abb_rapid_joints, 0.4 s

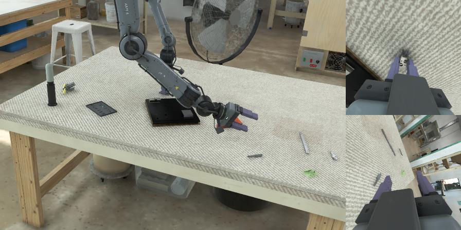R joints 2 7 7 55 -9 13 -68, 557 -340 928, 94 0 -34, 32 -34 88, 69. L joints 23 41 -89 69 -27 -26 -112, 251 305 782, 0 0 -100, 55 84 0, 25. Torso joints 713. Base. Camera 104 -1737 1663, 9 89 -45, 100 -7 6
T_ROB_R: MoveAbsJ [1.5,7.0,6.9,55.0,-9.4,13.2,-68.2], vmax, fine, tool0;
T_ROB_R: g_MoveTo 69.0;
T_ROB_L: MoveAbsJ [23.2,40.8,-89.0,68.9,-27.1,-25.7,-111.6], vmax, fine, tool0;
T_ROB_L: g_MoveTo 24.8;
Set_torso [713.2];
Set_base [0.0,0.0,0.0];

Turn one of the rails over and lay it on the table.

T_ROB_L: MoveAbsJ [24.3,45.3,-88.0,77.4,-30.2,-29.0,-109.1], vmax, fine, tool0;
T_ROB_L: g_MoveTo 49.8;
